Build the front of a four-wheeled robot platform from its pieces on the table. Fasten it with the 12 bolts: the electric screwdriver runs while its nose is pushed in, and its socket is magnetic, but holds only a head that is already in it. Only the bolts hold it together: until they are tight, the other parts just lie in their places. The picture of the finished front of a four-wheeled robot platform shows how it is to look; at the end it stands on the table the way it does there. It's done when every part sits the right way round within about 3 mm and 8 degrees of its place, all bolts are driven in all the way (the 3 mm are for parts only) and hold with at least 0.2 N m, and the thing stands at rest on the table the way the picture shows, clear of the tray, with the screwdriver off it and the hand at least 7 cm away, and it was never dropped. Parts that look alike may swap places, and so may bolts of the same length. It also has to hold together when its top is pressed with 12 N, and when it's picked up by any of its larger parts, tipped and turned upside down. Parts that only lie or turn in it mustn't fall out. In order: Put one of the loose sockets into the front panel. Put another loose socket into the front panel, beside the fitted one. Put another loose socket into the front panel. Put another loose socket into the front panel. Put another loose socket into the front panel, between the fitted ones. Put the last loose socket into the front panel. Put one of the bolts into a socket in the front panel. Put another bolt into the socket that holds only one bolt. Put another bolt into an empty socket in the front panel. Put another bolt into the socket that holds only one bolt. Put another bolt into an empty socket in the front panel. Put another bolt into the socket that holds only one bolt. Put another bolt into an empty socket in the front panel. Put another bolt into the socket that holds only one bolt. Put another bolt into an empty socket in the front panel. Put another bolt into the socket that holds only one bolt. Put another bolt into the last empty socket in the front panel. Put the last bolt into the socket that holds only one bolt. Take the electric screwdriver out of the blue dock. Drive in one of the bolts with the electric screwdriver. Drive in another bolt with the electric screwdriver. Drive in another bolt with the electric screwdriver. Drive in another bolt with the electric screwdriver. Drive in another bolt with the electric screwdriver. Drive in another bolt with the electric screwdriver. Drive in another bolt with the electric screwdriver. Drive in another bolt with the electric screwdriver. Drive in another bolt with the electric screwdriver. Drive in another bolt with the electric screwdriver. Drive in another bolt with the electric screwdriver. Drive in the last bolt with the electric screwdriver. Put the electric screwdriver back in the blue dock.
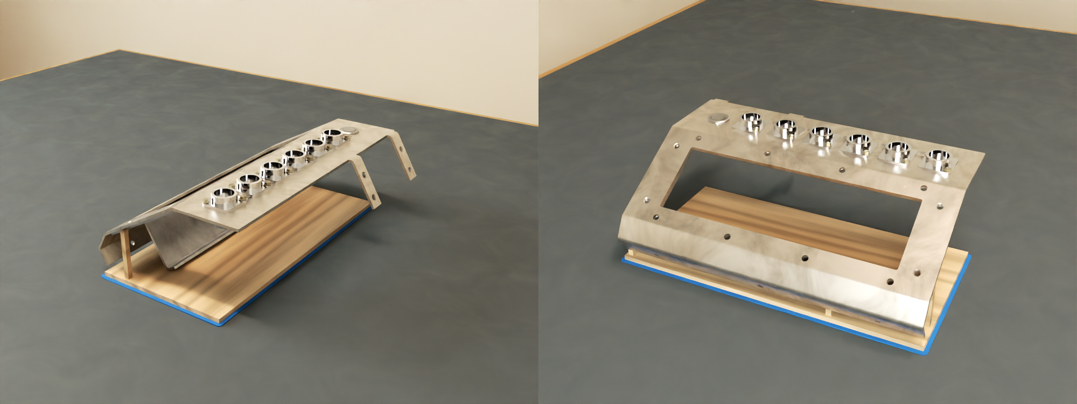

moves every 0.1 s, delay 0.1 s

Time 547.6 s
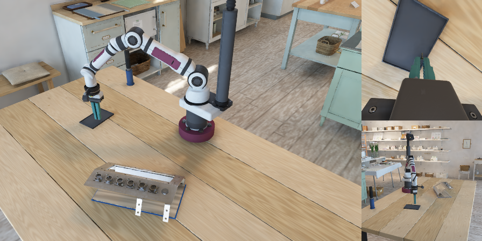C537 R395704531500600496598500480006

R525475453485496497500
R527478449481495496500
R528481447479495496500
R528484447479495496500
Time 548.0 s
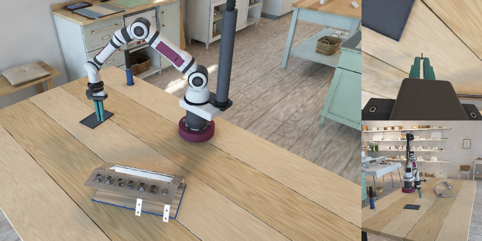C537 R406694511504596474599492486006

R527485448479495496500
R527486448478495496500
R526487449478495497500
R526488448479495497500
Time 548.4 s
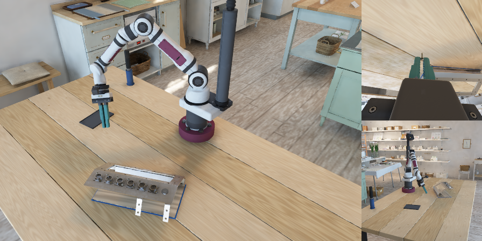C537 R417689490511585448599486497006

R526489447479495496500
R527489446479495496500
R529490447479495497500
R531490447479495497500
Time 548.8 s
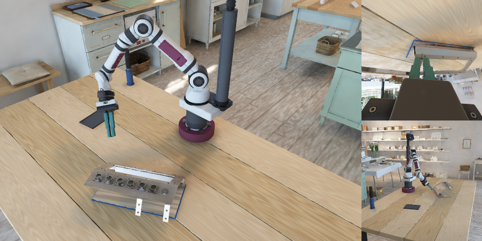C537 R429684468518567428598482508006

R532490448478495497500
R532489449478495497500
R532488450479495497500
R534488451479495497500
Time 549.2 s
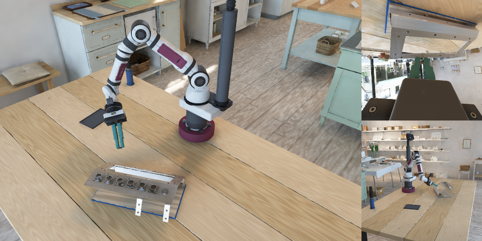C537 R442680447526543414596482520006

R536489451479496497500
R537490452479496496500
R535490454479495497500
R533491457481496497500
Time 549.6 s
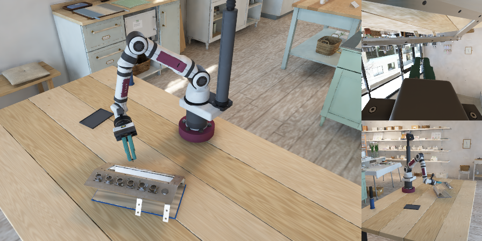C537 R457676427534516407594485531006

R532493459484497498500
R529499464488498498500
R525506471492498499500
R517511480
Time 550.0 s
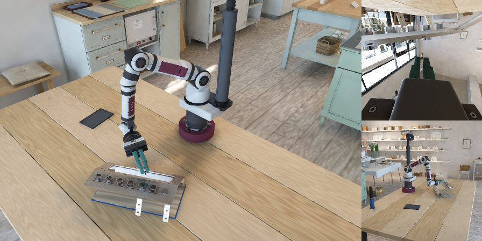C537 R469675413538499407592489537006

R509515489
R504513496
R501507499
hold
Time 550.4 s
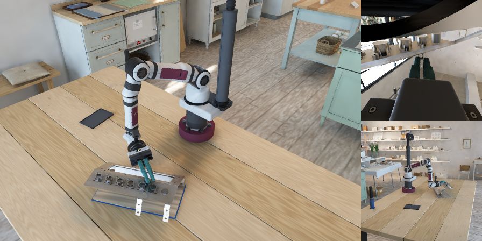C537 R472680410538498407592489538006

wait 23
R500501500
R500502500
R500502500
R500502501
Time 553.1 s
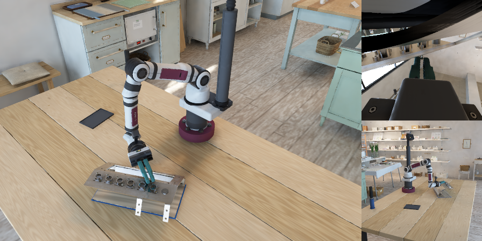C537 R471680410538498407592489538006

R500502501
R500503501
R499503500
R499503500
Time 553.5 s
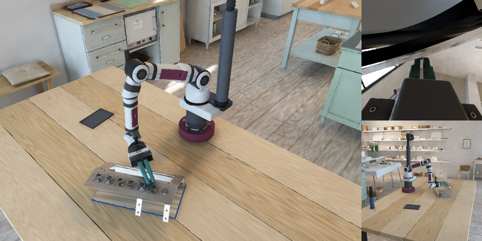C537 R471681410538498407592489538006

R500502500
hold
hold
hold
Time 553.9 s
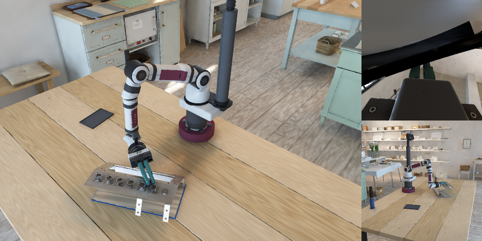C537 R471682410538498407592489538006

hold
R500500500500500500514
R500500500500500500504
hold
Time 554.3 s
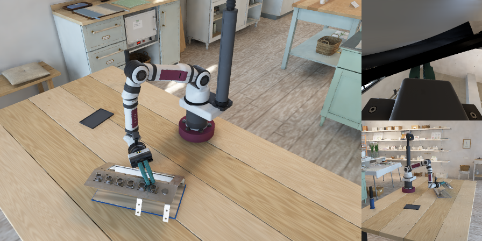C537 R472682410538498408592489538016

hold
hold
hold
hold
